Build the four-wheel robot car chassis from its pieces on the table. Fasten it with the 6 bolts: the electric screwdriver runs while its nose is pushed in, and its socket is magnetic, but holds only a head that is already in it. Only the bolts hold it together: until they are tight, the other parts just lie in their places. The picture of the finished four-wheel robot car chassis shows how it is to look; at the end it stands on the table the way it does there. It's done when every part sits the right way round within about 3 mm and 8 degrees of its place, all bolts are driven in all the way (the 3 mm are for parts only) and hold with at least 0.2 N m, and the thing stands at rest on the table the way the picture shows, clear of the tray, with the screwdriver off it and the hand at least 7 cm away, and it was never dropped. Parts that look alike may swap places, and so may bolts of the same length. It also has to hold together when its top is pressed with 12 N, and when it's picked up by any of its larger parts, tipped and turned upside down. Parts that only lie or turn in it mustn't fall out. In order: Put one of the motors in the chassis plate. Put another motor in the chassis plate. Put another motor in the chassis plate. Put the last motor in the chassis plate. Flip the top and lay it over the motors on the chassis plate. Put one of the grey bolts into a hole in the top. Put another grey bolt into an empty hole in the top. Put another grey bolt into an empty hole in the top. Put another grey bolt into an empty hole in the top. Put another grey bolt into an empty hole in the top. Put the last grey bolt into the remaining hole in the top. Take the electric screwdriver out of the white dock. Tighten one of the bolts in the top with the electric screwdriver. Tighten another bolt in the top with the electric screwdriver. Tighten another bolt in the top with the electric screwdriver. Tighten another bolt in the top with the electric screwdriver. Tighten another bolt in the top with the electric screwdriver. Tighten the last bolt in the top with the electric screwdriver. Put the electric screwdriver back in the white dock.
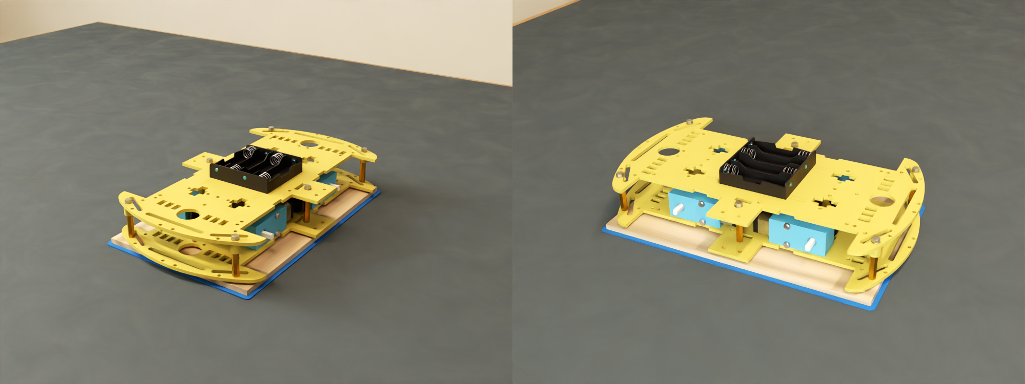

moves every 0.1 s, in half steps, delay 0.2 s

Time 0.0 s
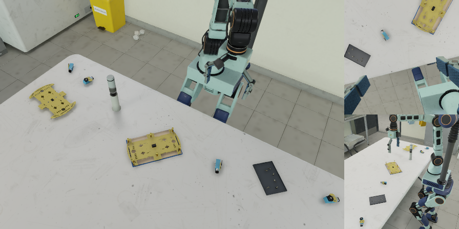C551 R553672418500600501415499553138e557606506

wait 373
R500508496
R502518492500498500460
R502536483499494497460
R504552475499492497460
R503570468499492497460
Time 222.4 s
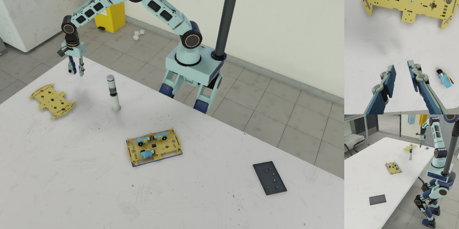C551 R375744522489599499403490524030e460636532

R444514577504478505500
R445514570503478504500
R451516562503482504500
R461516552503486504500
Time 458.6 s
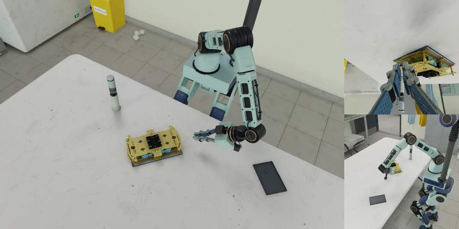C551 R532748420429560538464515408006e563642452

R427498548495516527500
R436504541497512523500
R450512530500508518500
R469516520501506512500
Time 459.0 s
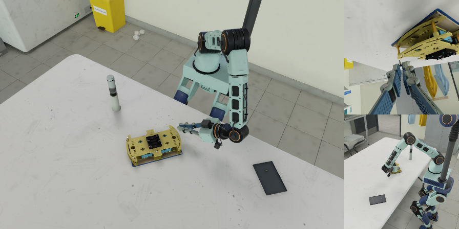C551 R516748432423546545451503413006e560644450

R485516510499502506500
R495512504
R500508500
hold
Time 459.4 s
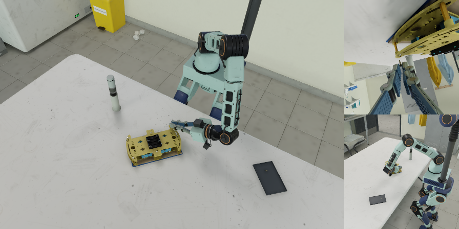C551 R509751436421540548448499415006e560648448

hold
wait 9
R503502499
R505504498
R504506500
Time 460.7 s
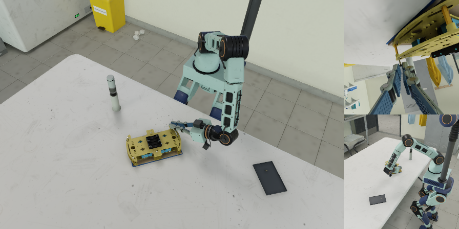C551 R510752435421540547448499415006e560648447

R502506501
hold
R499506502
hold
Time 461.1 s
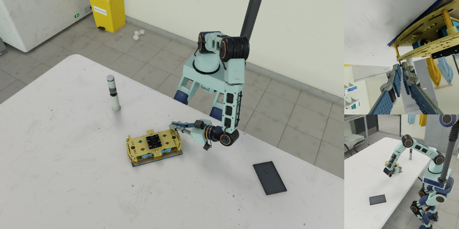C551 R510752435421539547448499414006e561649447

R496506503
R496506503500502500500
R496508503503502504500
R496508503506500510500
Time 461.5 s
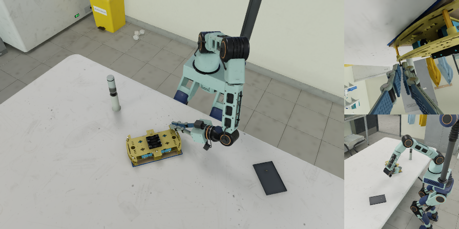C551 R510752435421539548448499415006e561649447

R500508500509500514500
R503506499509500516500
R503506499509500516500
R503506499509500514500
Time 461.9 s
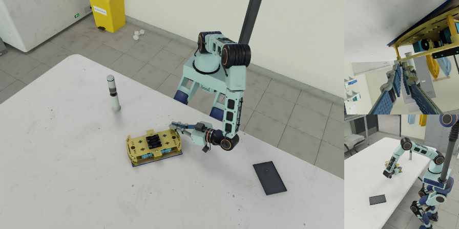C551 R510753435418528550447499415006e564657443

R503504499508500511500
hold
R500500500
hold
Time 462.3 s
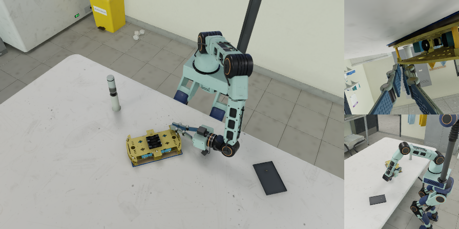C551 R511754435416518551448499415006e567663441

hold
hold
hold
hold
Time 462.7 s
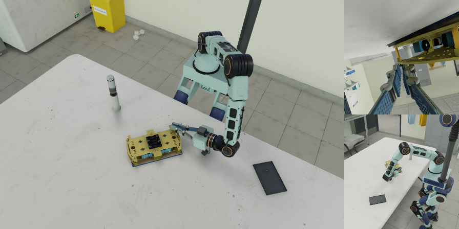C551 R511754435416519551448499415006e567663441

R500500500500500500509
hold
R500500500500500500514
R500500500500500500503
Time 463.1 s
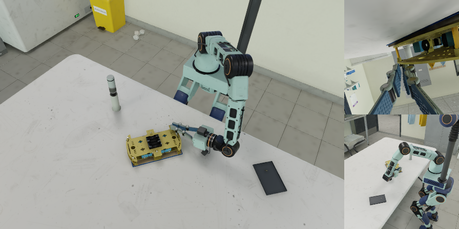C551 R511754435416519551448499415006e567663441

R500500500500500500496
hold
hold
hold
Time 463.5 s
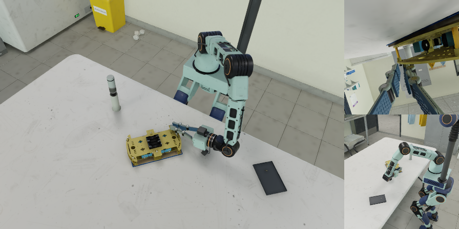C551 R511754435416519551448499415012e567663441

hold
hold
hold
hold
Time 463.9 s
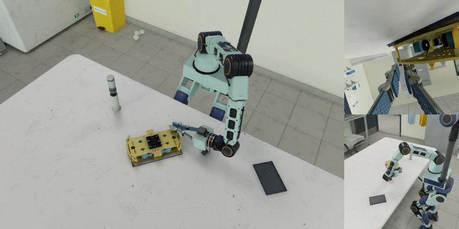C551 R511754435416519551448499415012e567663441

hold
hold
hold
hold
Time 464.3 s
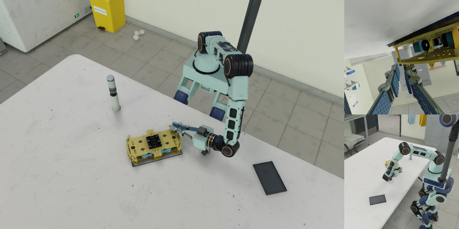C551 R511754435416519551448499415012e567663441

hold
hold
hold
hold
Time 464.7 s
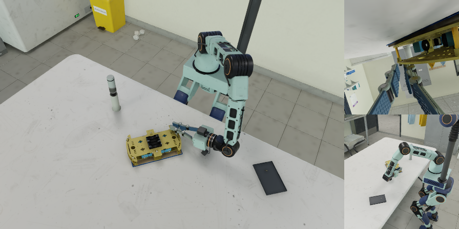C551 R511754435416519551448499415012e567663441

hold
hold
hold
hold
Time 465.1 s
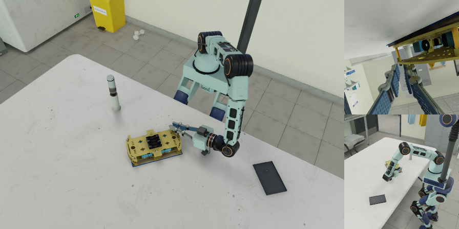C551 R511754435416519551448499415012e567663441

hold
hold
hold
hold
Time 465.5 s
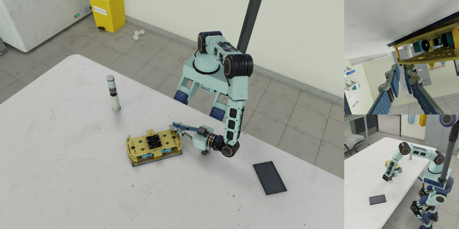C551 R511754435416519551448499415012e567663441

hold
hold
hold
hold
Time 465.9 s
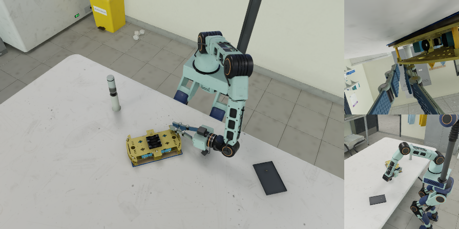C551 R511754435416519551448499415012e567663441

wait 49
R500498500
R500496500
R501490498
R504482497
R509476496497500501510
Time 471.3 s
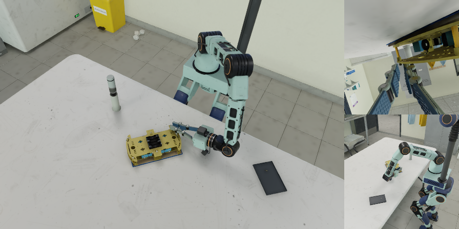C551 R511754435416519551448499415012e567662441

R519472490490502502500
R531474485483504502500
R542482481471508503500
R549492476461510505500
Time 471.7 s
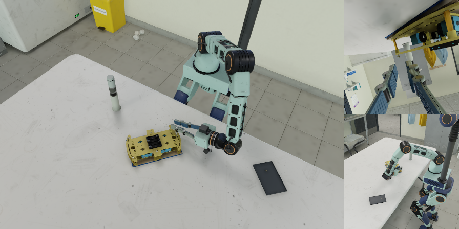C551 R514748433417521551447494415022e568657444

R554500474453514507500
R557504474449516507500
R559506474448518504500
R560506473448522504500
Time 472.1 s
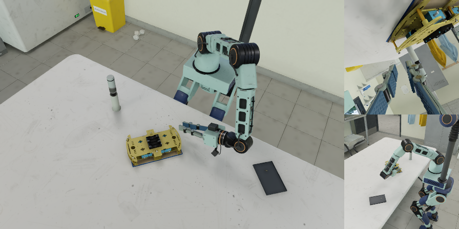C551 R525747428420533550441467427022e573653447

R558506472451524503500
R558506472451524503500
R557504474451526503500
R561504471452528502500
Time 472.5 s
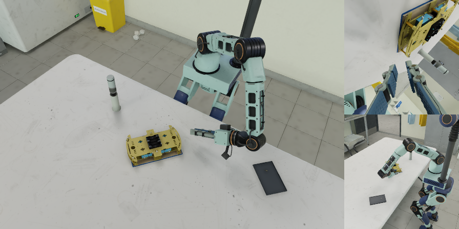C551 R538748422426549546433441455022e577649450

R560506473454530501500
R560506473454532501500
R558506472455534499500
R559508470456536497500
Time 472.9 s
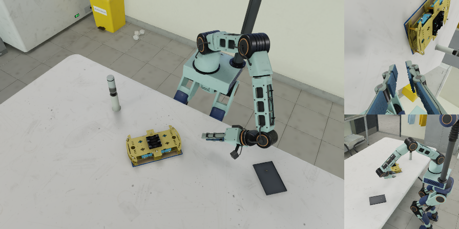C551 R551749416435563541429430495022e581647453

R558506472458538498500
R560506473461538497500
R560506473462538496500
R561506471462542496500
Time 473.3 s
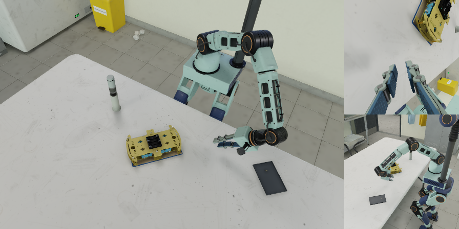C551 R564750409446576535433435537022e584646455

R560504473464542495500
R558504472467544494500
R560506473468544492500
R560506473468544492500
